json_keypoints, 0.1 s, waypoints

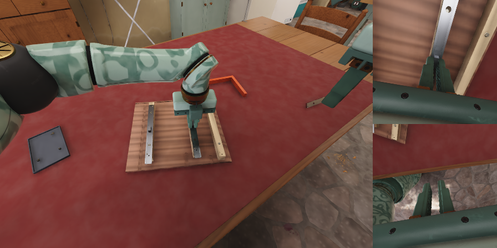R 401 -299 1017, 0 0 -100, 49 -87 0, 13. L 543 -75 812, 7 0 -100, -3 -100 0, 7. Base. Head -8 50. Camera 219 -10 1203, 64 -9 -77, -13 -99 0
{"right": {"points": [400.4, -299.2, 1136.5, 392.4, -284.9, 1016.5, 408.7, -313.6, 1016.5]}, "left": {"points": [534.7, -74.0, 931.4, 542.5, -88.1, 811.7, 543.3, -61.1, 811.6]}, "base": [0.0, 0.0, 0.000], "head": [-0.133, 0.874]}

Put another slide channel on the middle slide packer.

{"right": {"points": [400.5, -299.1, 1136.5, 392.5, -284.8, 1016.5, 408.7, -313.5, 1016.5]}, "left": {"points": [535.1, -74.3, 931.5, 542.6, -84.6, 811.7, 543.2, -64.6, 811.7]}, "base": [0.2, -0.1, 0.000], "head": [-0.131, 0.874]}
